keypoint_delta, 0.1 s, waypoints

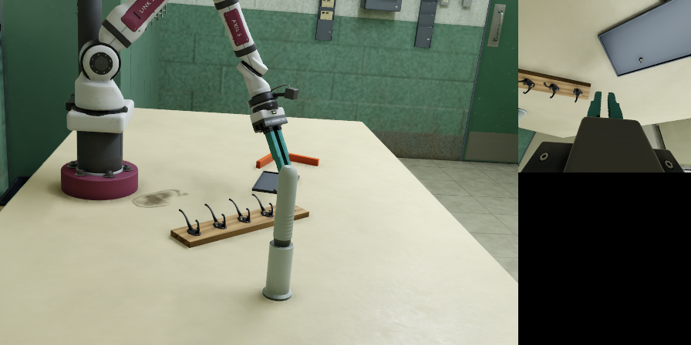R 91 418 1352, 37 86 -34, 65 2 76, 11. Camera 1252, 2 31 95, 100 -8 0

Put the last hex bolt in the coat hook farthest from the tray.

R483520531551480509538479518
